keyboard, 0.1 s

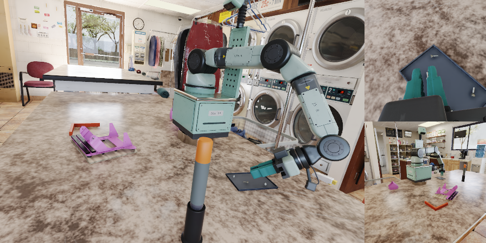R 274 319 581, -76 59 28, 34 -2 94, 11. Camera 371, 3 28 96, 99 -10 0

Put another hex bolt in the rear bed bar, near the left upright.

-
